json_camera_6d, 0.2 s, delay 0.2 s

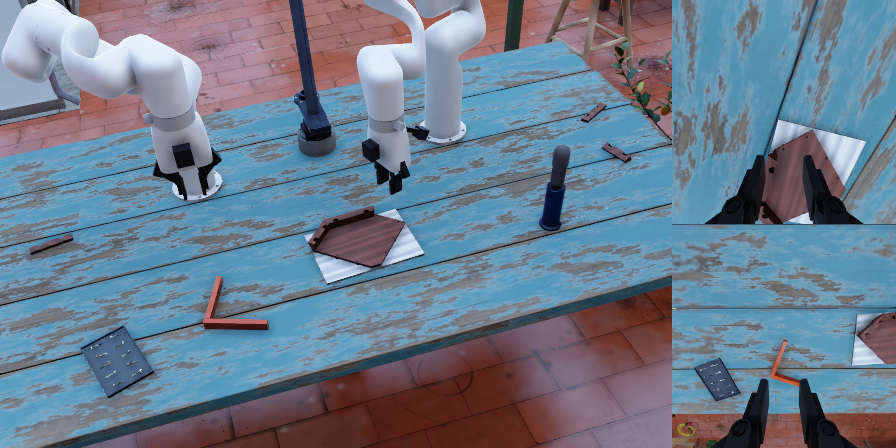R -281 -78 1398, 8 74 67, 96 -23 15, 31. L 119 -101 1600, 9 74 67, 56 51 -65, 38. Camera 1113, -7 -74 -67
{"right": {"position": [-0.281, -0.078, 1.398], "rotation": [-0.264, -0.629, 0.731, 0.961, -0.233, 0.147], "gripper": 0.031}, "left": {"position": [0.119, -0.101, 1.600], "rotation": [0.823, -0.430, 0.370, 0.561, 0.515, -0.648], "gripper": 0.038}}

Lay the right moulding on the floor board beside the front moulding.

{"right": {"position": [-0.281, -0.078, 1.398], "rotation": [-0.264, -0.628, 0.732, 0.961, -0.232, 0.148], "gripper": 0.031}, "left": {"position": [0.215, -0.122, 1.617], "rotation": [0.646, -0.561, 0.517, 0.758, 0.391, -0.523], "gripper": 0.038}}
